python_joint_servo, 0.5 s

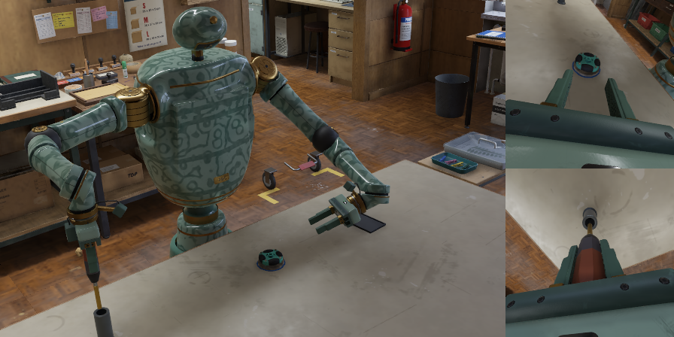R joints 90 80 -84 80 -126 109 70, 436 -571 999, 0 0 -100, 97 -26 0, 31. L joints 50 23 -44 49 150 -112 112, 484 111 863, -34 -88 -34, -93 36 -1, 50. Torso joints 339. Base. Camera 1682 -1003 1797, -73 54 -41, 61 79 -4
right.servo_j([1.572, 1.392, -1.461, 1.399, -2.199, 1.896, 1.229])
right.gripper.move(0.031)
left.servo_j([0.871, 0.393, -0.774, 0.859, 2.614, -1.958, 1.960])
left.gripper.move(0.050)
torso.move(0.339)
base.move(0.000, 0.000, 0.000)

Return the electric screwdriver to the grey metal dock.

right.servo_j([1.502, 1.377, -1.463, 1.390, -2.156, 1.798, 1.282])
right.gripper.move(0.021)
left.servo_j([0.871, 0.393, -0.775, 0.858, 2.615, -1.959, 1.960])
